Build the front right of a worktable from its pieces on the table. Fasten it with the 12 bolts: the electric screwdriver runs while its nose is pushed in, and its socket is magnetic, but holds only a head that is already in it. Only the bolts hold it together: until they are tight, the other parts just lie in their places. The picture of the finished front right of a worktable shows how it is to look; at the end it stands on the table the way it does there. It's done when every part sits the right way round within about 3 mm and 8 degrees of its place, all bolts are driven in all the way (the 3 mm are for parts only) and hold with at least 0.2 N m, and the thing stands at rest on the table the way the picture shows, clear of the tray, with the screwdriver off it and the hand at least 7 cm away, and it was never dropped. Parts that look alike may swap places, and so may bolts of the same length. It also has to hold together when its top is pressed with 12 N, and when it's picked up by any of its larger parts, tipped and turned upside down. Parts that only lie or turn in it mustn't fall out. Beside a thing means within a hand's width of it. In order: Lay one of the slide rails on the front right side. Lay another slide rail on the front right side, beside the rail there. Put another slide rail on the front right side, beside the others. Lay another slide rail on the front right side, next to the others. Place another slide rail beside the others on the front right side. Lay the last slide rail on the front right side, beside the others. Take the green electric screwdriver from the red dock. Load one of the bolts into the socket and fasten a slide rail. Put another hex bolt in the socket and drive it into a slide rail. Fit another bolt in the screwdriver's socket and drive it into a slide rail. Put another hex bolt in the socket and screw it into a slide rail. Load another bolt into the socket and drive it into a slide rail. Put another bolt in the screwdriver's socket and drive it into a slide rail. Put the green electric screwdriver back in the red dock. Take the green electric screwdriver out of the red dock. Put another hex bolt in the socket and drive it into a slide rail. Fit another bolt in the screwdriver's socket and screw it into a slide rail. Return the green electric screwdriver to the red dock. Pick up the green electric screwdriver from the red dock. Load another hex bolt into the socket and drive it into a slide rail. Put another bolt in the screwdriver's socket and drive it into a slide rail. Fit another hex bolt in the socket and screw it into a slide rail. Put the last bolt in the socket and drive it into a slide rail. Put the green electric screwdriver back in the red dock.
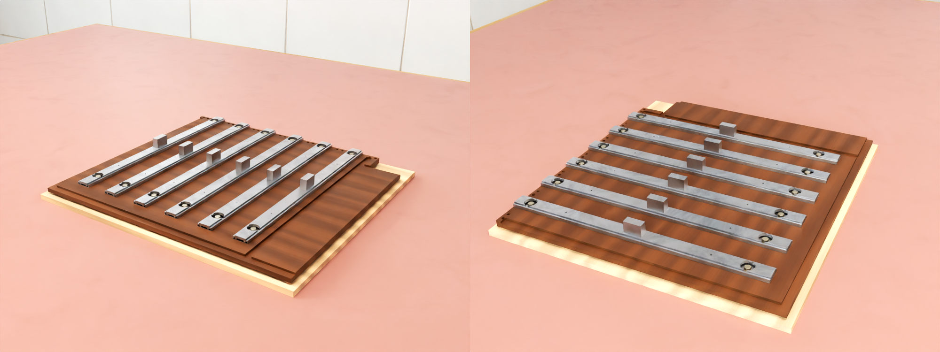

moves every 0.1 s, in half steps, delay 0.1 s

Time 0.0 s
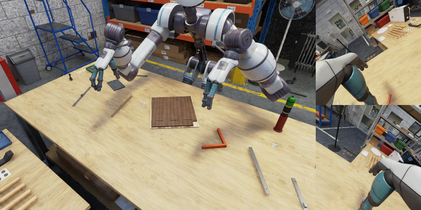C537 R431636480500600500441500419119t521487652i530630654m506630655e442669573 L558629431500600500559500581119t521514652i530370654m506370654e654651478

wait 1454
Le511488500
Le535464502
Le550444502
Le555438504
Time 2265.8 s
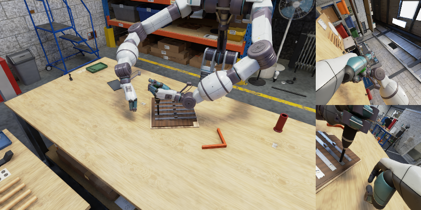C537 R456698501500600500527500404001t524543633i527574635m508554592e458620634 L487657514439479577577507563000t585383598i531439603m507447593e630609493

L502502500502502502500
L503498497
L503496497
L503496497e498496498
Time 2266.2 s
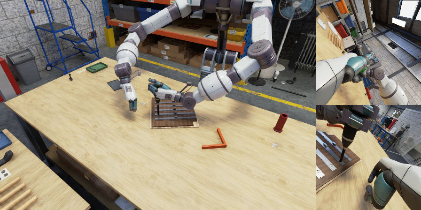C537 R456698501500600500527500404001t524543633i527574635m508554592e458621634 L487657514440479577578507562000t585383598i531439603m507447593e630608492

L502496498
L502496498
L502492498
L500490500
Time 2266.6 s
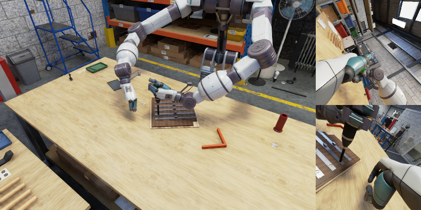C537 R456698500500600500527500404001t524543633i527574635m508554592e458620634 L488656513440478577578507562000t585383598i531439603m507447593e630608492

L500490500
hold
L500498500
hold
hold
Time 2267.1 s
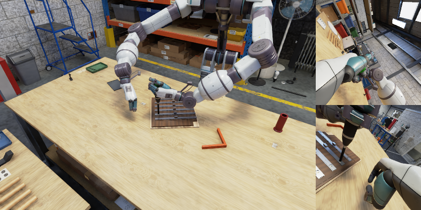C537 R456698500500600500527500404001t524543633i527574635m508554592e458620634 L488655513440477577578507562000t585383598i531439603m507448593e631607492

hold
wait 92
R497500507 L500496500
R489498525e491488523 L500486500
R479498544500500498500 L500476502500498500500
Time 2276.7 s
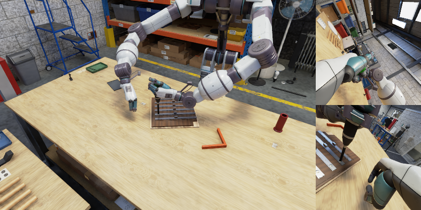C537 R456698501500600500527500404001t524543633i527574635m508554592e458620635 L488655513440477577578507562000t585383598i531439603m507448593e631607492

R473498561 L502466508507494503500
R471500574 L503464512514492507500
R464498586500500498500 L503474514521486512500
R459496591501500496500 L502482516526482515500e515558519
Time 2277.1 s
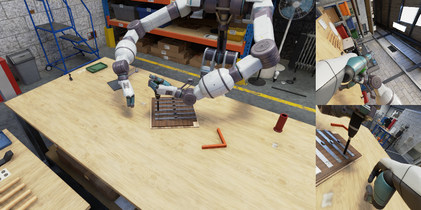C537 R450698513500600500527500404001t524543633i527574635m508554592e455617646 L488648514438471573576505565000t585383598i531439603m507448593e634608491

R456498598 L502492520529480518500
R455500600 L500490518531480518500
R457504600501500496500 L500496520533480517500
R458504597e496464566 L498492521533480519500
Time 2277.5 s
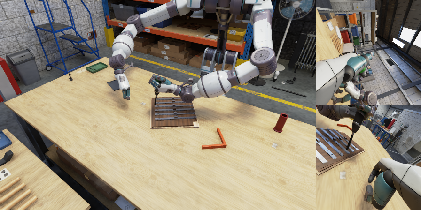C537 R441698533501600500527499404001t524543633i527574635m508554592e454611663 L488645516434450556566499575000t585383598i531439603m507448592e637621496

R458504597 L499494523533478519500
R458506597502500498500 L499494523533478519500e482570547
R460506599501500496500 L499494523533478519500
R460506597 L495492526533480519500
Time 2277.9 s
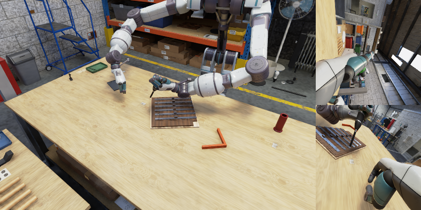C537 R432699554503600500527499404001t524543633i527574635m508554592e453603678 L488643519435431532554488583000t585383598i531440603m507448592e636637505

R460504595502500498500 L495490526533480519500
R460504595 L495488526533478519500
R457504593501500496500 L497488523533478519500i500501496
R462510586 L497488523533480517500e460546562
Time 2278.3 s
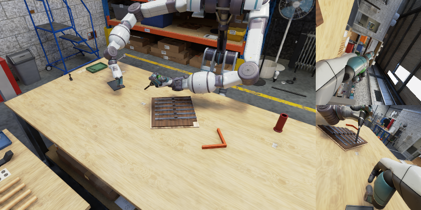C537 R424700575505600500526499404001t524543633i527574635m508554592e455595689 L488641523443418505544474586000t585383598i531440603m507448592e630650517

R472526559 L497490521528482516500
R481540533 L496492517524486515500
R492546512 L497496513519490512500
R498534502 L497494507514492507500
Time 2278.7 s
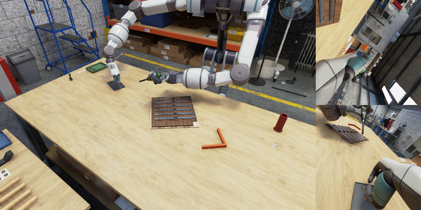C537 R417705589506600500527498404001t524543633i527574635m508554592e456594693 L488639526454413481536462585000t585383598i531440603m507448592e623658529

R502516500
R502504500
L500496502502500502500
hold
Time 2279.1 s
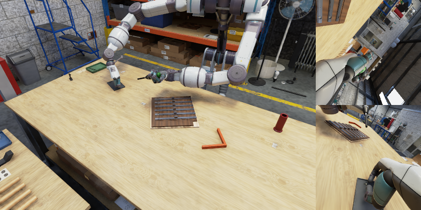C537 R417709589506600500527499404001t524543633i527574635m508554592e456597692 L488638526457413474534458584000t585383598i531440603m507448592e621660532

hold
hold
L500498500
hold
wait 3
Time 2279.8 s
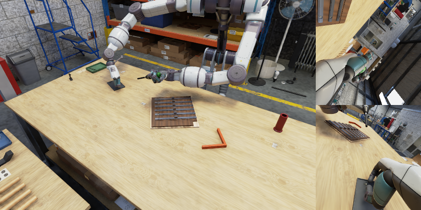C537 R417709589506600501526499404001t524543633i527574635m508554592e456597692 L488638526457413474535458584000t585383598i531440603m507448592e621660532

hold
L500498500502500502500
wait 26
R502500502
R509500502500504500500
R515502501500510500500
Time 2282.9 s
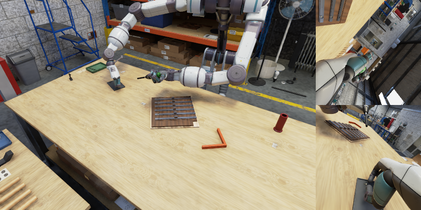C537 R417709589506600501526499404001t524543633i527574635m508554592e456597692 L488638526458413473535457583000t585383598i531440603m507448592e621660533

R510504500500512500500
R504506501500510500500t500501500i500498500
R500506500500506500500t500502499
R500506500t501505498i501497498m500500497
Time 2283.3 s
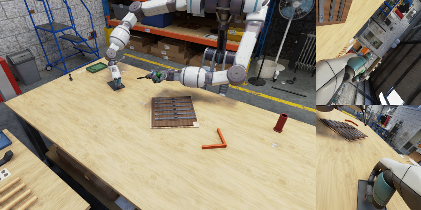C537 R419710589506600500519499402000t524543633i527573635m508554592e456595693 L488638526458413473535457583000t585383598i531440603m507448592e621660533

Rt501506498i501496498m501500496
R500500500500504500500t500499501i500500501m500500501
R498500502500516500500
R499500506500528500500
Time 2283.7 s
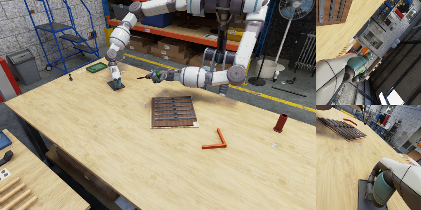C537 R419711589507600500517499401000t525548632i528570634m509554590e456595693 L488638526458413473535457583000t585383598i531440603m507448592e621660533

R500498508500534500500
R501498506500536500500
R501500506500536502500
R501500506498534502500
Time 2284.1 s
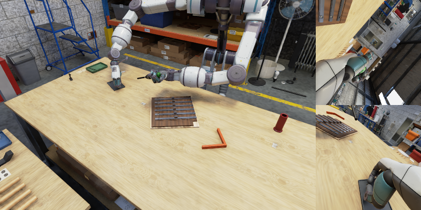C537 R419711590507600499494500400000t524544633i527572636m508554593e456590696 L488638526458413473535457583000t585383598i531440603m507448592e621660533

R501500506498532500500
R501500504500528500500
R503500503500524500500
R503498503500524500500
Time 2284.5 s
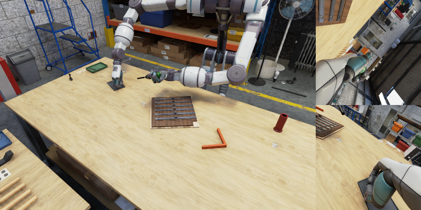C537 R419711591506600497470499404000t524544633i527572636m508554593e456585698 L488638526458413473535457583000t585383598i531440603m507448592e621660533

R503500503500522500500
R503500503500522500500
R501500504500524500500
R499500504500526502500
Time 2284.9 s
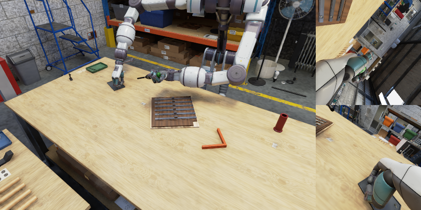C537 R420711592506600496455500411000t524544633i527572636m508554593e456584699 L488638526458413473535457583000t585383598i531440603m507448592e621660533

R501500504500530502500
R501498504500534500500
R500498502498530500500
R500498502498522502500
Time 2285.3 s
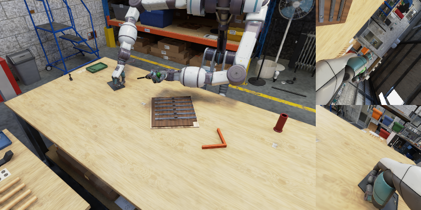C537 R420711593505600495437500423000t524544633i527572636m508554593e457583700 L488638526458413473535457583000t585383598i531440603m507448592e621660533

R502500502500512502500
R502496500
R500494500500496500500t500499500i500502500
R495492503500484500500
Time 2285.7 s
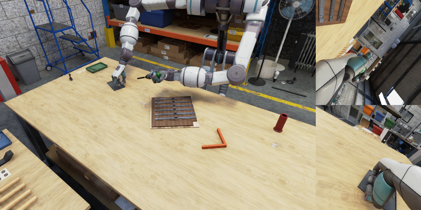C537 R420711593504600494429499430000t524544633i527572636m508554593e457583700 L488638526458413473535457583000t585383598i531440603m507448592e621660533

R493492506500476500500
R491492506500474500500t500499500
R493494504500480500500
hold
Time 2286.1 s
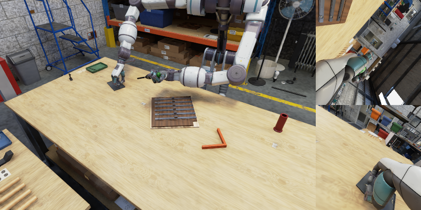C537 R419709594504600495440499420000t524543633i527574636m508554593e457581701 L488638526458413473535457583000t585383598i531440603m507448592e621660533

hold
hold
hold
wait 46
R500488500
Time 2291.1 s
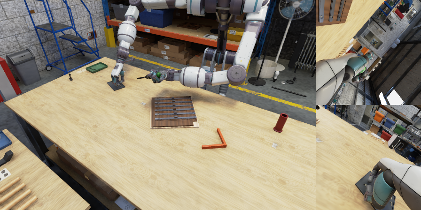C537 R418709594505600495443499418001t524543633i527574636m508554593e457581701 L488638526458413473535457583000t585383598i531440603m507448592e621660533

R500472498
R498456500507494503500
R498450509518484508500
R497462513529474512500
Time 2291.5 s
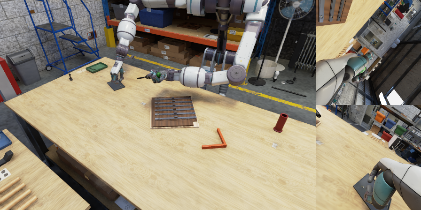C537 R418702594503600499446501416001t524543633i527574636m508554593e457577702 L488638526458413473535457583000t585383598i531440603m507448592e621660533

R497484515538468514500
R497498515539462512500
R499502515539460510500
R502502510538458506500
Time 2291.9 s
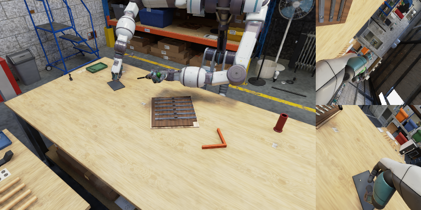C537 R417699599490597524467520408001t524543633i527574636m508554593e457577701 L488639526458413473535457583000t585383598i531440603m507448592e621660533

R504504507537456502500
R505504505536454498500
R505502503534452497500 L500498500500500500500
R507502503531450493500
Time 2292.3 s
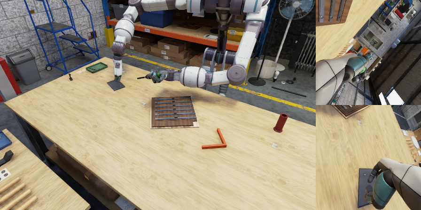C537 R417699601478587543498544410001t524543633i527574636m508554593e456584697 L488638526458413473535457583000t585383598i531440603m507448592e621660533

R506504501529450492500
R508504498526450488500
R508502498526450486500
R505500497523450485500
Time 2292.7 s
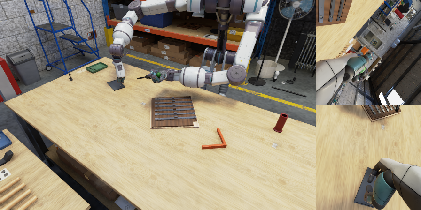C537 R418699602466580549533559426001t524543633i527574636m508554593e455593691 L488638526458413473535457584000t585383598i531440603m507448592e621660533

R505500495521450483500
R505500493518450480500
R505502493516450478500
R505502493514450479500
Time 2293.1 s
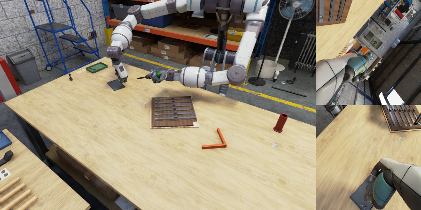C537 R419699600458579545564560453001t524543633i527574636m508554593e454599684 L488638526458413473535457584000t585383598i531440603m507448592e621660533

R505500493513450477500
R504498489511450475500
R503498487508450474500
R503500487506450472500
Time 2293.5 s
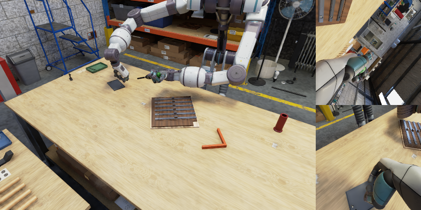C537 R419699598458584534586549486001t524543633i527574636m508554593e454605677 L488638526458413473535457584000t585383598i531440603m507448592e621660533

R503498487504452472500
R505498485502452471500
R502498483499452469500
R503500485499454469500
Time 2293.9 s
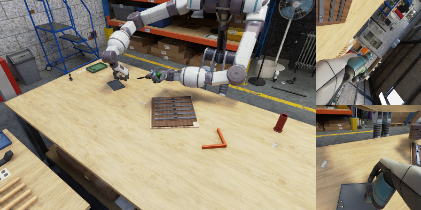C537 R421699594467592521593529521001t524543633i527574636m508554593e454609670 L488638526458413473535457584000t585383598i531440603m507448592e621660533

R502498483497454470500
R500502484495456468500
R500504484495458468500
R501518485496464472500
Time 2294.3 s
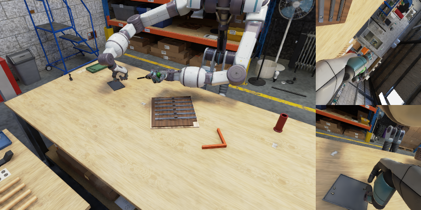C537 R422699590485598509586509551001t524543633i527574636m508554593e454612663 L488638526458413473535457584000t585383598i531440603m507448592e621660533

R500534490498472480500
R499542494497484488500
R502542498
R500528502
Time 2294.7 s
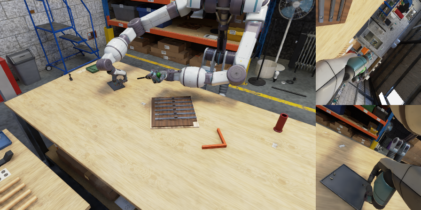C537 R422706588497600505576499565001t524543633i527574636m508554593e455617656 L488639526458413473535457584000t585383598i531440603m507448592e621660533

hold
R500500500500500502500
hold
hold
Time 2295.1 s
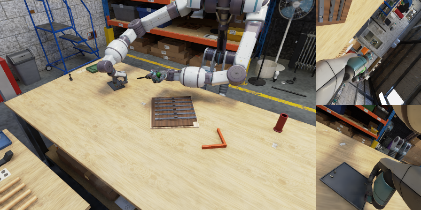C537 R422709588497600505576499565001t524543633i527574636m508554593e456618655 L488638526458413473535457584000t585383598i531440603m507448592e621660533

hold
hold
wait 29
R503500503500498500500t500503500i500497500
R508504508500494500500t500505500i500495500
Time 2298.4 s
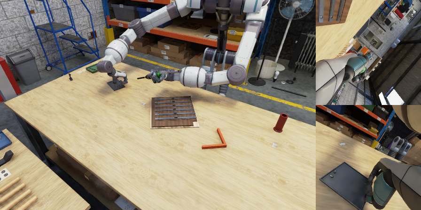C537 R422709588496600505576499565001t524543633i527574636m508554593e456618655 L488638526458413473535457584000t585383598i531440603m507448592e621660533

R510508510500490500500t500505500i500495500e496492511
R508508507500488500500t500504500i500494500
R504504501500490500500t500503500i501495500
R502504500t500504500
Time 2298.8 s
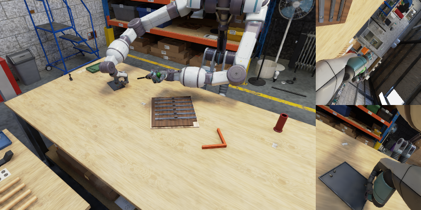C537 R424711590496600505571500571000t524548633i527567636m508554593e455618656 L488639526458413473535457584000t585383598i531440603m507448592e621661533

R502506500t501503499i501497498
Rt501508496i501491495m500500497 L500498500
R498500500t502513492i502486491m500499496
R495500503t502515491i503485490
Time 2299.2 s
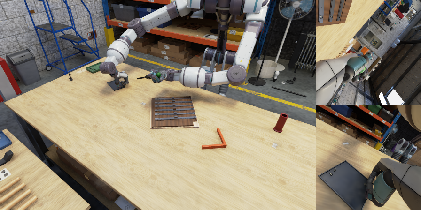C537 R424711590496600505570499571000t524550633i528565636m508554591e456618656 L488638526458413473535457584000t585383598i531440603m507448592e621660533

R491500506m500500496
R490500508t502514493i501487492m501500496
R490498508t503514492i502486491m501500496
R491500506m500500496
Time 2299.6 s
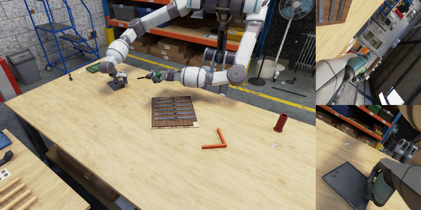C537 R422711591496600505570499571000t523551632i529564635m509554586e456618656 L488638526458413473535457584000t585383598i531440603m507448592e621660533

R493500506t503513493i502487492m500500496
R493500506m500500496
R490500508t503514493i503486492m500501497
R490500508m500501498
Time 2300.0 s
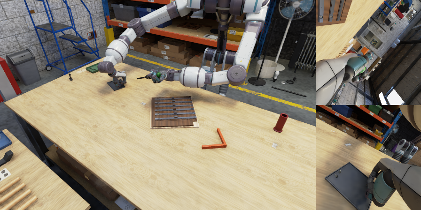C537 R421712592496600505570499571000t523551632i528564635m509554581e455617656 L488638526458413473535457584000t585383598i531440603m507448592e621660533

R489500507t503513493i503487492m500502498
R491502506t503511494i502489493m500501499
R493500506m500500501
R491500506t503512494i502488493
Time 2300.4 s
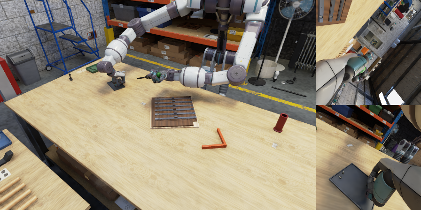C537 R418712594496600505570499571000t524551632i530564635m509556579e455617656 L488638526458413473535457584000t585383598i531440603m507448592e621660533

R491500506m500500501
R493500506
Ri502489493
R500498500t503511494
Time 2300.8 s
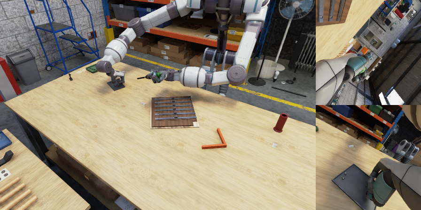C537 R417712595496600505570499571000t523551632i528564635m509556580e455617657 L488638526458413473535457584000t585383598i531440603m507448592e621660533

R502494498500496500500t503510495i502490494m500500501
R501490496500486500500t502504497i501496496m500500502
R503490495500480500500t501496500i499505499m500499508
R505492493500478500500t501492501i499509500m500497508
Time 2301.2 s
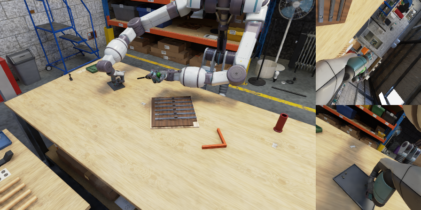C537 R417710594496600504565500576000t523551632i528565635m509555582e455616657 L488638526458413473535457584000t585383598i531440603m507448592e621660533

R505494495500480500500m500499509
Rm500500506
Rm500500503
R500500500500500500500m500501502
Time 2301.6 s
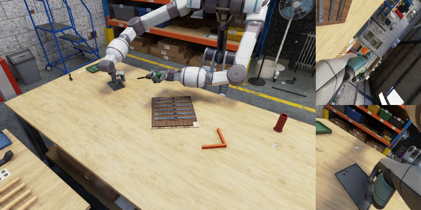C537 R417709594495600504557500582000t524543633i527573635m509554592e455616657 L488638526458413473535457584000t585383598i531440603m507448592e621660533

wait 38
R500500500
R498502500500502500500
R495504503500506500500
R493504506500508500500
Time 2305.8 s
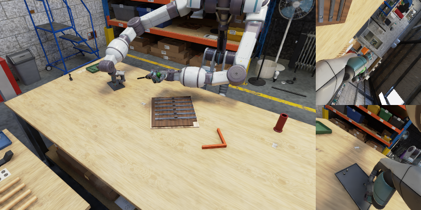C537 R417710594495600504557500582001t524543633i527574635m509554593e455616657 L488638526458413473535457584000t585383598i531440603m507448592e621660533

R493504508500510500500
R495506505500508500500
R495510503500506500500
R498510500
